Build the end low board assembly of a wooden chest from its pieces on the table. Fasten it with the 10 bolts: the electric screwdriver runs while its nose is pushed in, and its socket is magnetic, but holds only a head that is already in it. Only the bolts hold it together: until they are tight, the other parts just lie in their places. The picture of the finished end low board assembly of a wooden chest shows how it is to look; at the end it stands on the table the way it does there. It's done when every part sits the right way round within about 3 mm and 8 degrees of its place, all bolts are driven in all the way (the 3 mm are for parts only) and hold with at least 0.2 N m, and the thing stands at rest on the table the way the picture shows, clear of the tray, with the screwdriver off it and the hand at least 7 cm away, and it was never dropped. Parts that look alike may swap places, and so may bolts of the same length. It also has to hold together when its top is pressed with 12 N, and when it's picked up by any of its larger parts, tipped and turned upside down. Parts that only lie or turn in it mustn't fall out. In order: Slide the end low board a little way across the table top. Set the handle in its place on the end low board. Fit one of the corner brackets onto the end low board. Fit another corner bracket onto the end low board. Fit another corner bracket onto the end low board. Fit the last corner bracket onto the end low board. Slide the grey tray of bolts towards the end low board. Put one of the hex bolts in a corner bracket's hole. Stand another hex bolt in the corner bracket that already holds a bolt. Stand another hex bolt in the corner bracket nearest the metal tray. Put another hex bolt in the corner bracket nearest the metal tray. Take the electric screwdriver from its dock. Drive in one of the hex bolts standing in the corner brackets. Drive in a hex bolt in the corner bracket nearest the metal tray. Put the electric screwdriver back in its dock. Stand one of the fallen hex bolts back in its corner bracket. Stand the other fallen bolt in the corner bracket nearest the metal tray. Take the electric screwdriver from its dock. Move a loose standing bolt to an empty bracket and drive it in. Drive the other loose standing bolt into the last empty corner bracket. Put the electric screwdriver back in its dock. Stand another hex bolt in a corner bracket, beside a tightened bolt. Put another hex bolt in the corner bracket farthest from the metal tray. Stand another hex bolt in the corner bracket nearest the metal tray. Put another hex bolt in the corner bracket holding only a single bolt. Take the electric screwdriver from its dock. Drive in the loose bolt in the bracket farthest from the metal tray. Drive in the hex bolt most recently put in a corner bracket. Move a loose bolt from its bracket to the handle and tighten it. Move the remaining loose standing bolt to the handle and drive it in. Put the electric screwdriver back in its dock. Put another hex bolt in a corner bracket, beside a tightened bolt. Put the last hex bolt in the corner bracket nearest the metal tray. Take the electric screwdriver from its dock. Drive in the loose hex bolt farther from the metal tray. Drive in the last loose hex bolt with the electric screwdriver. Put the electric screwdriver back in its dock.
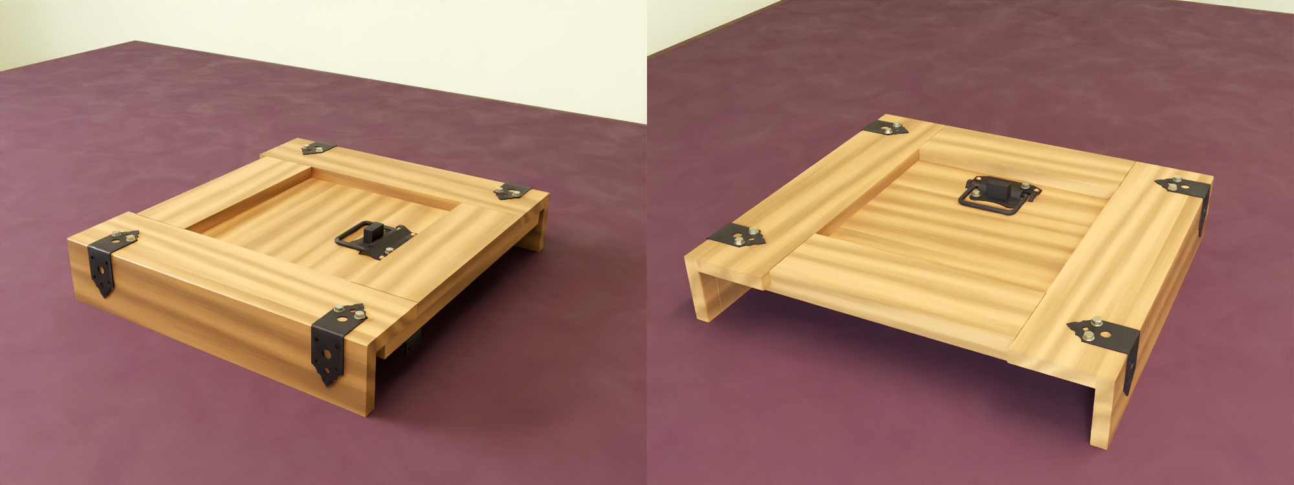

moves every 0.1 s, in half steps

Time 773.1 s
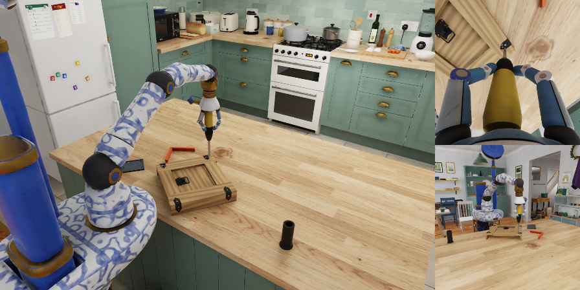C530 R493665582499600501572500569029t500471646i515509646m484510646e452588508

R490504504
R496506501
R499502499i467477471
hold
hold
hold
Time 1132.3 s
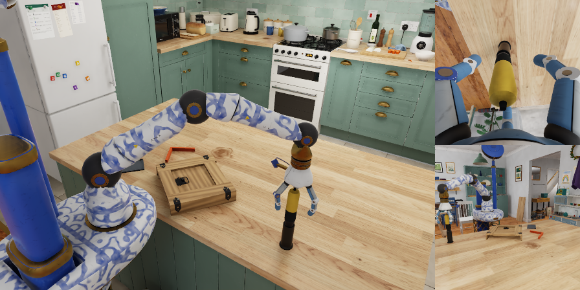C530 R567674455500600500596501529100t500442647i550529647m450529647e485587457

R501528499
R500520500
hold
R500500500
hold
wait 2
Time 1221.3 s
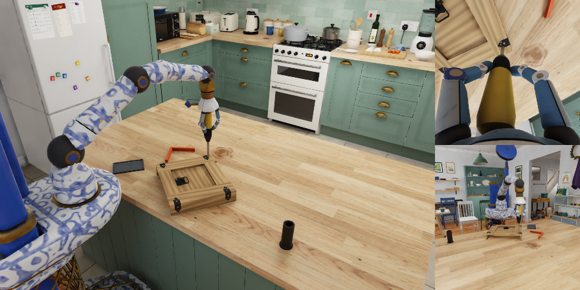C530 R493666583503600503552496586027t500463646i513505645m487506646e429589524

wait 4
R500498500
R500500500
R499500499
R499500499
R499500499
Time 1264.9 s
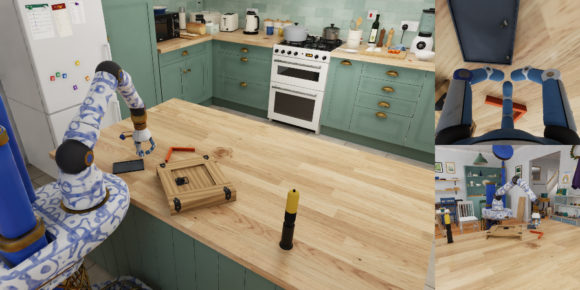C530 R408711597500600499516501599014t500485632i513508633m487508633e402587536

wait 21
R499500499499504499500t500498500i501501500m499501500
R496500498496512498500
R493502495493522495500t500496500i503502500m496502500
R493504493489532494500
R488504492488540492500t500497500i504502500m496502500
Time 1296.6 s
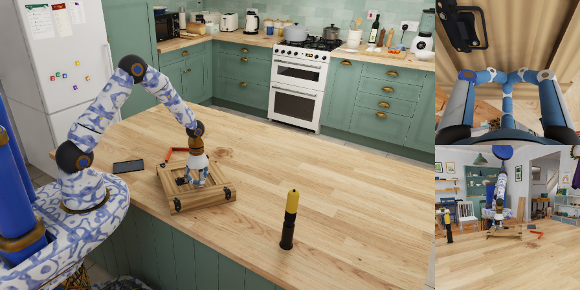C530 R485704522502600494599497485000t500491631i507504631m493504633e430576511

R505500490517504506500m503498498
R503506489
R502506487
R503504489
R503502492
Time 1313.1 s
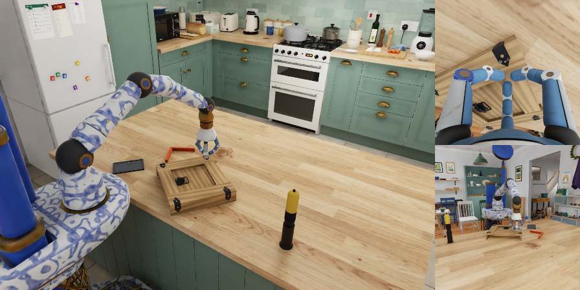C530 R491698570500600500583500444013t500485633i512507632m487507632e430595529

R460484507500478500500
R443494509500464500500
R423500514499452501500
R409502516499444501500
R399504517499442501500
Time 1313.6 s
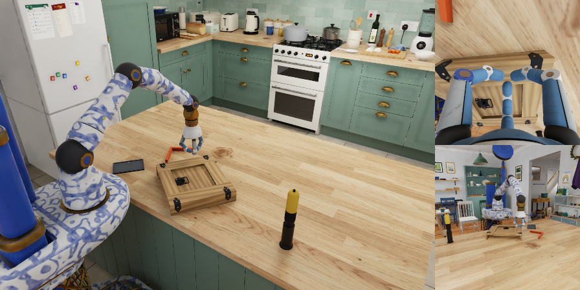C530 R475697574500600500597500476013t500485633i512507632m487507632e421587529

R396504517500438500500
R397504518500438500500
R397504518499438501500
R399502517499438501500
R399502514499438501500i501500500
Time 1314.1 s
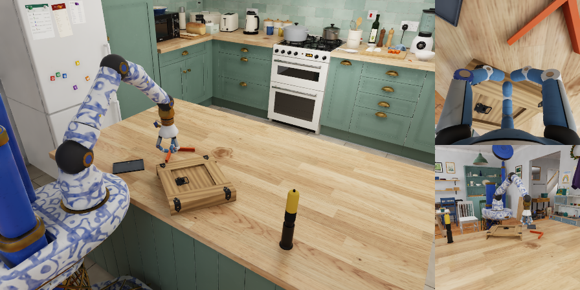C530 R444698582501600499592500539013t500485633i512507632m487507632e410579528

R398500513499438501500
R398502513499438501500
R397500516499440501500
R397500516501440501500
R399500517501440501500
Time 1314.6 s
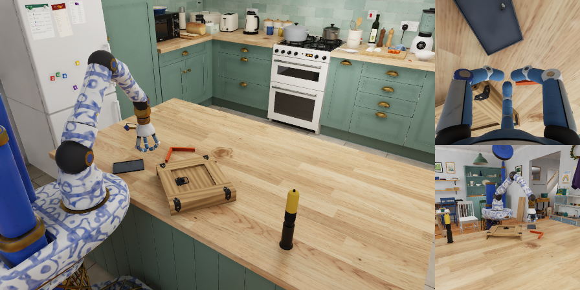C530 R415699587501600500556500583014t500485633i513507633m487507632e400576527

R406502516499442501500
R422506515499448501500
R443512512500458500500
R462532506500474500500
R473552503
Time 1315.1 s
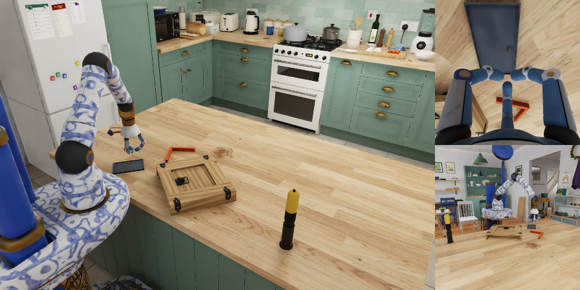C530 R397704590501600499522501598014t500485633i513507633m487507632e394578530

R486552502501498501500
R497538500
R503522497
hold
hold
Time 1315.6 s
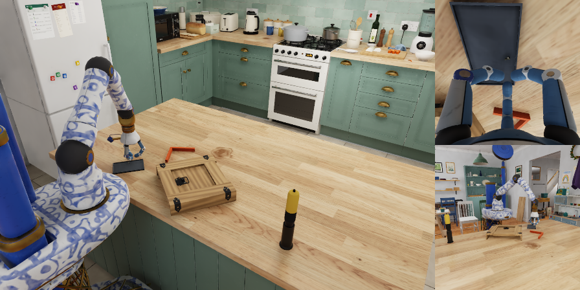C530 R396711591501600500522500598014t500485633i513507633m487507632e394583534

hold
R500500500
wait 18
R499500499499502499500t500498500i502501500m498501500
R497500497496510498500
R493500495492518497500t500497500
R489502494488526492500t500496500i504502500m496502500
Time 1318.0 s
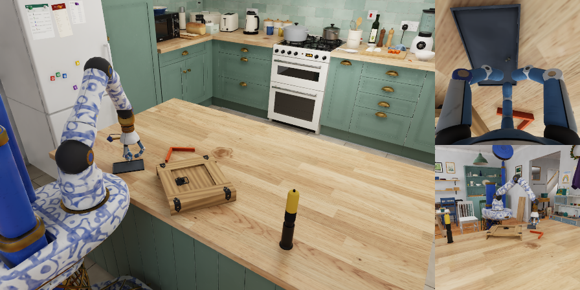C530 R396711590501600497527502596017t500484633i514508633m486508632e392584535

R488504492482534489500t500498500i502501500m498501500
R486504491482540489500t500494500i506504500m494504500
R486504491482540489500t500498500i502501500m498501500
R488504492483534491500t500493500i506504500m494504500
R489504494486528491500t500498500i501501500m499501500
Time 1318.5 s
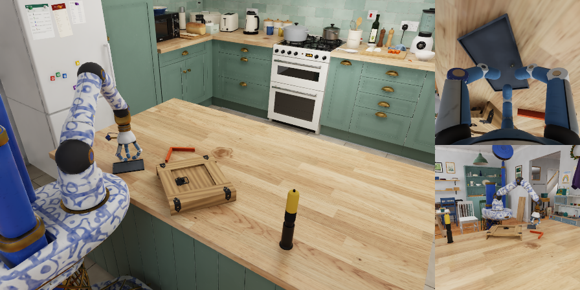C530 R394713586507598479559513579029t500478633i519511633m481511632e384590539

R493504495490522493500t500494500i505503500m495503500
R494504497493516495500
R497510497496508498500
R500512500t500499500
R500512500
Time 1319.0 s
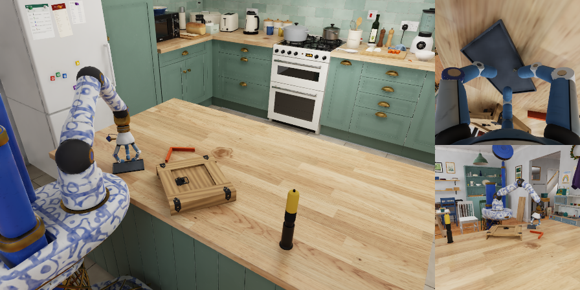C530 R393715585507596473569515571040t500472633i524514633m476514632e381594541

R502512496
R502508493
R502502490
R503500489
R505502487
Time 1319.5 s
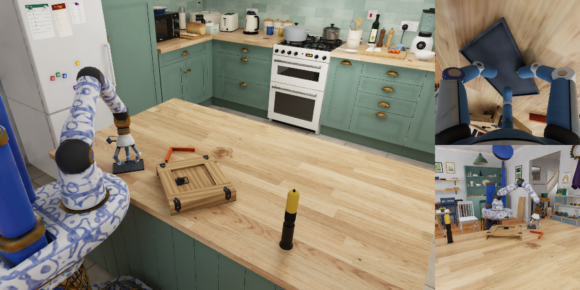C530 R394717583507596473569515571040t500472633i524514632m476514632e381594541

R505502487
R503500489
R505498490
R505494493
R503484497
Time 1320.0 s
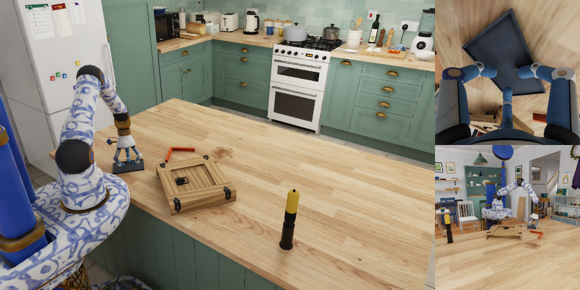C530 R395717580507596473569515571040t500472633i524514632m476514632e382592540

R499476501
R499482501
hold
hold
R500500500
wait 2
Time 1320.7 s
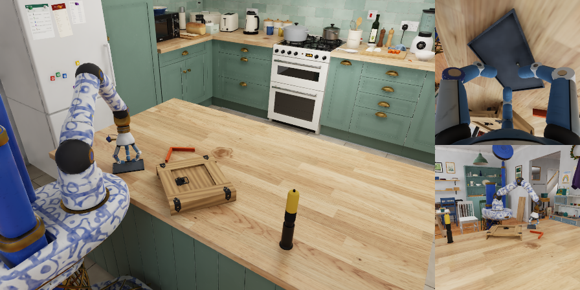C530 R395713580507596473569515571040t500472633i524514632m476514632e382590539

R501500501501498501500t500502500
R503498503504490502500t500504498i496498498m504498498
R505496506508482506500t500508496i490494495m510494495
R507494510512472508500t500513493i483490489m517490489
R511494512517464509500t500513494i484490490m516491490
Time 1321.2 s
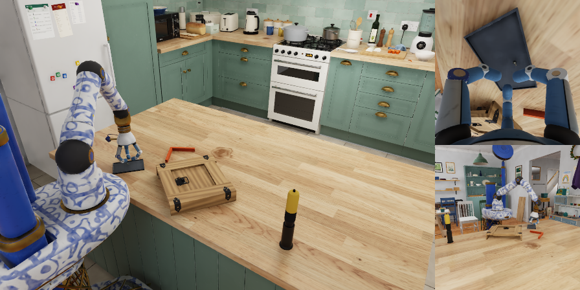C530 R395712583507598481556512582015t500483628i513507626m487507626e384588538

R512494513518460511500t500514493i483490488m517490488
R514494515518460511500t500509497i490494496m510494496
R514494512517464509500t500509498i489496496m511494496
R509494510514472509500i490496497m509495497
R507496507510478507500t500507499m509495496
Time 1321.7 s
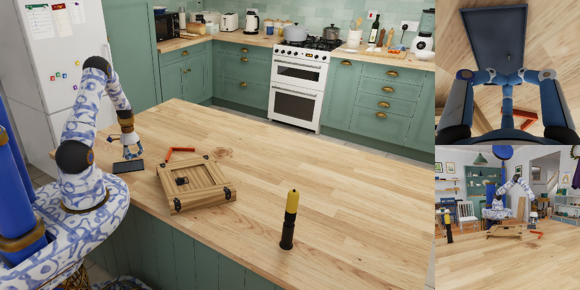C530 R397711588502600497526503596000t500492627i507503626m494503626e392582534

R504498504507484505500t500493506i506505507m493504507
R503498503504492502500i506505506
hold
R500500500
hold
hold
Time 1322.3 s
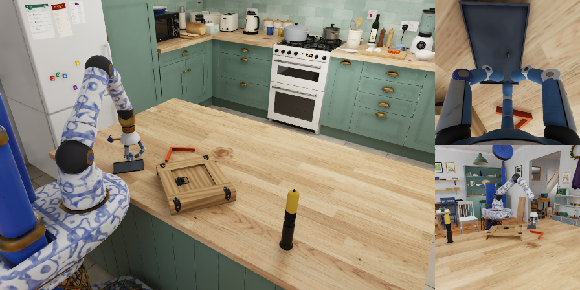C530 R397711588501600499521501598013t500485632i512507633m488507633e394582533

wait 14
R500500500500498500500
R499502499500490500500
R496504498500480500500
R493504498500468500500
R490506498501460501500
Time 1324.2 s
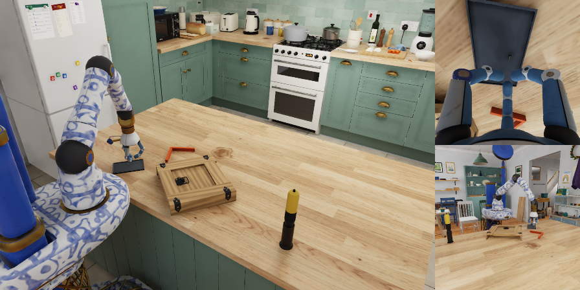C530 R396711588501600499507501600014t500485632i513507633m487507633e395582533

R489508497501450501500
R487508495500444500500t500501500
R485508495500442500500
R485510495500442500500
R486510497500446500500
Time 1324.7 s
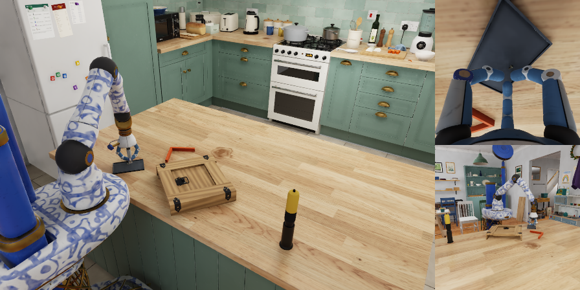C530 R390714587501600500457500591013t500485632i513507633m487507633e398583534

R487508498500452500500
R492506497500460500500
R494504497499468501500
R494504497500478500500
R496508498500486500500
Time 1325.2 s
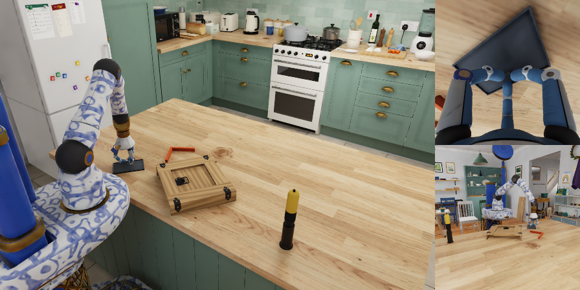C530 R387716585501600500429501571013t500485632i513507633m487507633e400585535

R497510500
R500512500
R500508500
R500504500
hold
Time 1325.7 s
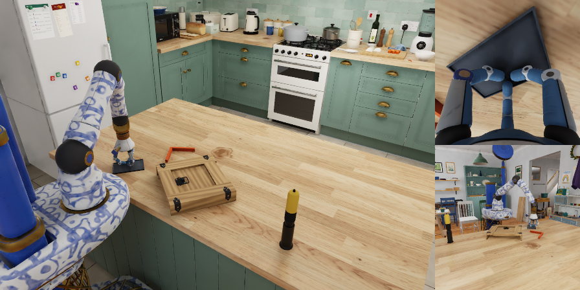C530 R386718585501600500427501569013t500485632i513507633m487507633e400586536

hold
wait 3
R500502500
R500504500
R500504500
R500504500
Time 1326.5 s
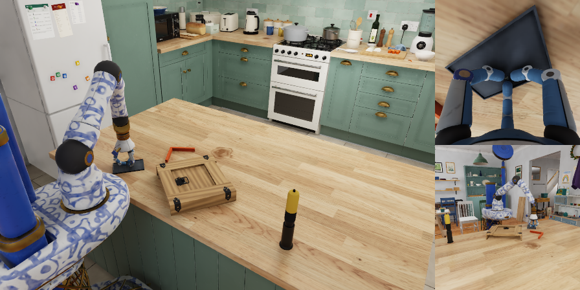C530 R386719585501600500427501569013t500485632i513507633m487507633e400587536

R499504499
R499504499
R500500500
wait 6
Rt500505500i496497500m504498500
hold
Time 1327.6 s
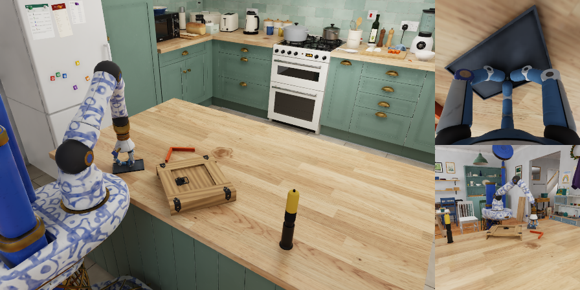C530 R386719585501600500427501569009t500488633i511506633m489506633e400587536

Rt500505500i496497500m504498500
Rt500505500i495498500m504498500
Rt500504500i496498500m504498500
Rt500500499i499500500m501500500
Rt500501498i497498497m503498497
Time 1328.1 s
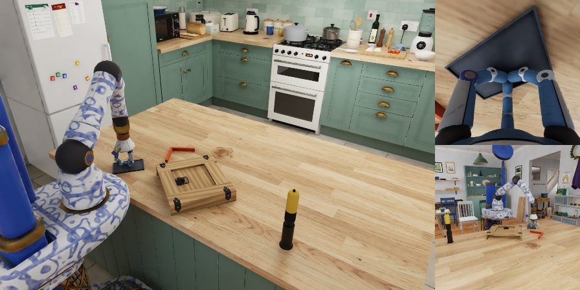C530 R386719585501600500427501569002t500492633i508504633m492505633e400587536

Rt500502497i495497495m504497495
Rt500503498i496497496m504497496
Ri496498497
Rm503498498
Rt500502499
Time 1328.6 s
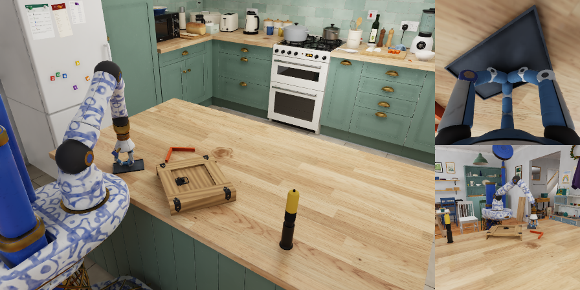C530 R386719585501600500427501569001t500492632i507504632m492504632e400587536

hold
hold
hold
R500496500
R501488499m504499498
R501476499
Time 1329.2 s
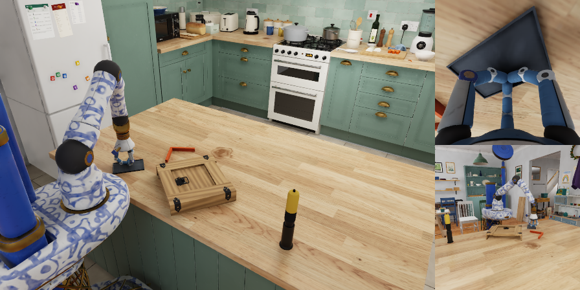C530 R386717585501600500427501569001t500492632i507504632m492504632e400586536

R501458499
R503442497
R512428492
R526428484500508500500
R551450470500524500500
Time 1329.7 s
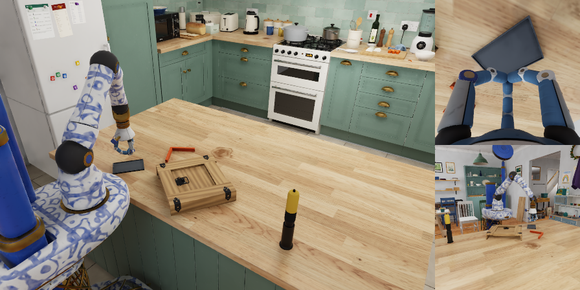C530 R389702583501600500429500570001t500492632i507504632m493505632e402576527

R571474459499538501500m503498497
R583490451499542501500
R586498448500542500500
R589500446499542499500
R591500446499542499500m503497498
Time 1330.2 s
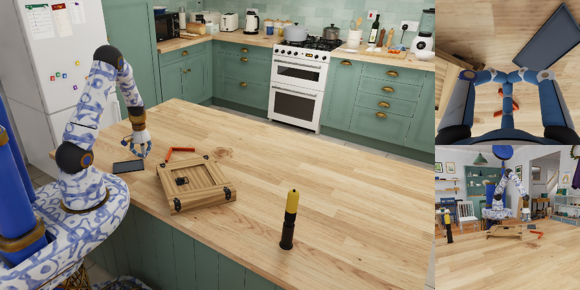C530 R414699570501600500463500593001t500492632i507504632m493505632e410569517

R591502446500542500500
R590502444500542500500i497497497
R590500441497542500500
R587498441497540500500
R586498443500540500500i497498498
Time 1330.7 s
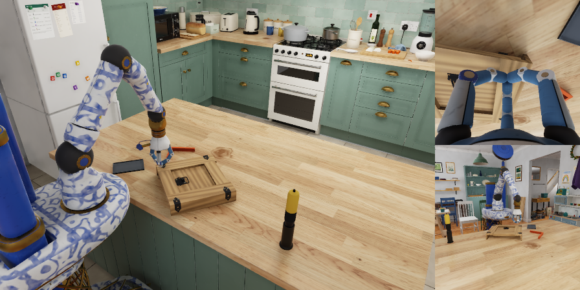C530 R439699555500600499501501600001t500492632i507503631m492504632e419567509

R587498444500542500500m504498497
R586498445499542499500
R586498445499542499500i497499499
R584498447499540499500
R584498447499542499500
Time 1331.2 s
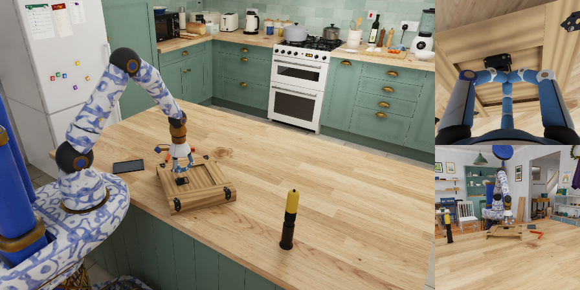C530 R462699542500600499535501594001t500492632i507503632m492504632e427568502

R584500450501542499500
R578506452501538499500
R563516459500530500500
R542524472499520499500
R520532489m504497496
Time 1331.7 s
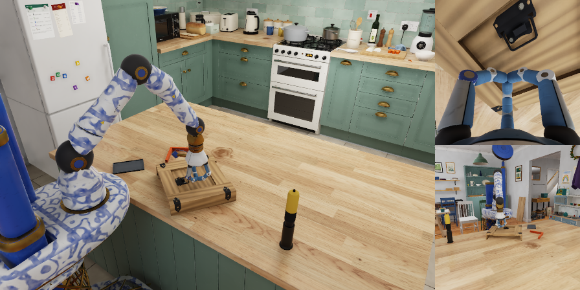C530 R481703529500600499563501578001t500492632i507503632m492504632e436573499

R506534497
R500528500
R500518500i497500499
R500512500
R500508500
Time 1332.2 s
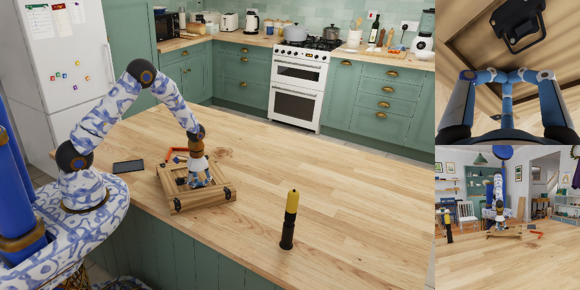C530 R482709529500600499563501578001t500492632i507503631m492504632e439576501

hold
Ri498499499
hold
hold
hold
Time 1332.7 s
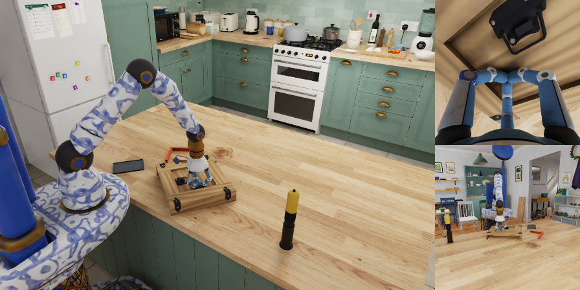C530 R482709529501600499563500578001t500492632i507503631m492504632e440577501

Ri498500500m503498498
Rt500501500i499500500m501499499
Rt500499500i501500500m499500500
Rt500498500i501501500m499501500
Rt500497500i502501500m498501500
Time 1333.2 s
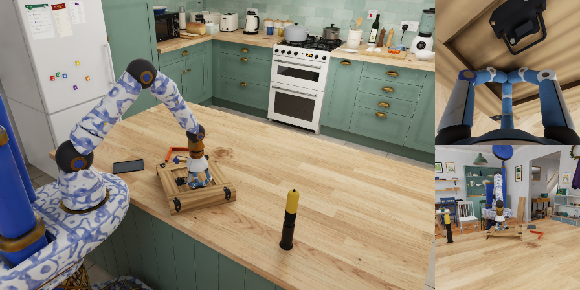C530 R482709529500600499563500578003t500490632i508504631m491504632e440577501

Rt500497500i503502500m497502500
Rt500496500i504502500m496502500
Rm497502500
Rt500497500i503502501
hold
hold
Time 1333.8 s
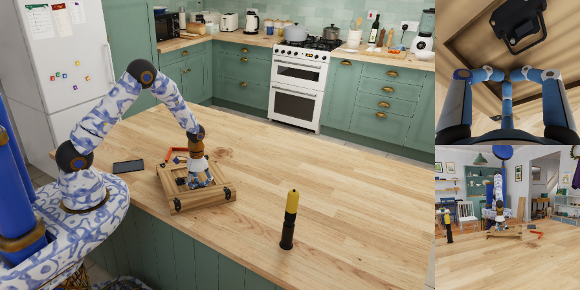C530 R482709529500600499562500578013t500485632i513507632m487507632e440577501

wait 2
R500492500i500501501
R500486500
R501482499500502500500
R501484499500506500500
R500488497500516500500
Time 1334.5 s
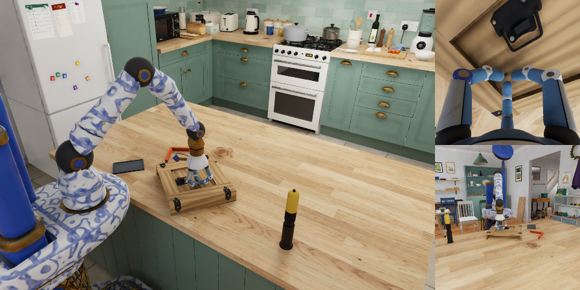C530 R482706529500600499564500577014t500485632i513508633m487507632e438575500

R500492497500524500500
R502494496500534500500
R502494493500542500500
R502492490500548500500
R503490489500552500500
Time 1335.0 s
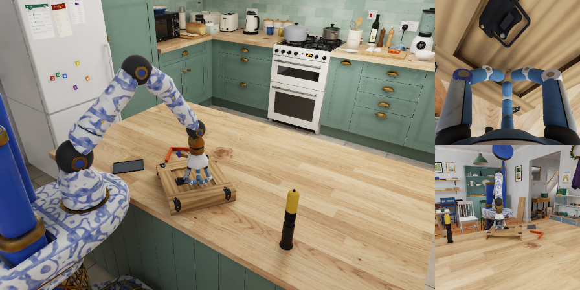C530 R483704527500600499586500551014t500485632i513508633m487507632e436574502

R503492492500554500500
R503492492500552500500
R503492492500550500500
R502492490500546500500
R502494493500538500500
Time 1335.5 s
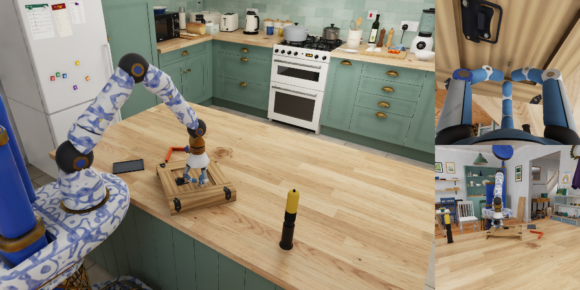C530 R485702523500600499600500506014t500485632i513508633m487507632e433573504

R502494493500532500500
R502496496500526500500
R500496497500520500500
R500498497500510500500
hold
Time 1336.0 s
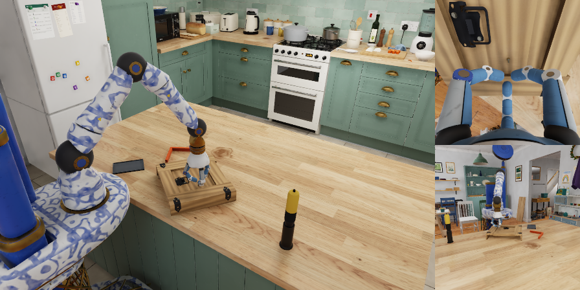C530 R485701521500600500599500485014t500485632i513508633m487507632e432572504

hold
hold
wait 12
R500500503497500500500
R498504507490498495500
R497510511482496492500
